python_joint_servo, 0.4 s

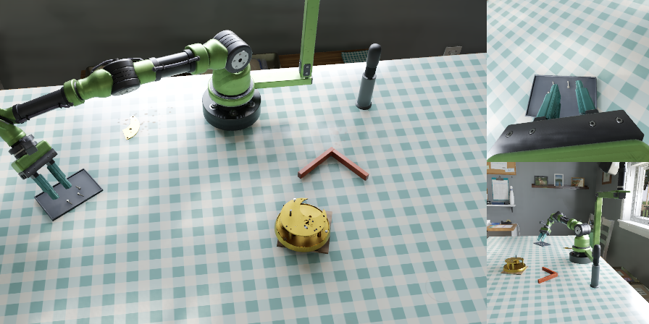R joints 60 76 -39 41 24 130 -3, 275 -462 800, 47 51 -72, 74 -68 0, 32. Camera 1229 -98 1974, -64 7 -76, 11 99 0
arm.servo_j([1.054, 1.320, -0.685, 0.719, 0.417, 2.276, -0.045])
arm.gripper.move(0.032)

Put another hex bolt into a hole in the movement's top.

arm.servo_j([1.029, 1.302, -0.694, 0.788, 0.464, 2.224, -0.022])
arm.gripper.move(0.012)
